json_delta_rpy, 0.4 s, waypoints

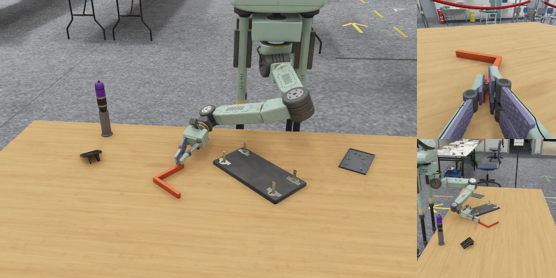R 686 -338 37, 90 -35 -26, -36 -93 0, 6. Base. Camera 1841 -113 788, -86 -9 -50, -10 99 -1

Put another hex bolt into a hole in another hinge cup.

{"arm": {"position": {"x": 4.4, "y": 10.7, "z": 27.3}, "rotation": {"roll": -7.4, "pitch": 5.8, "yaw": 3.0}, "grip": 0.00}, "base": {"forward": 0.0, "left": -0.1, "turn_left": 0.0}}
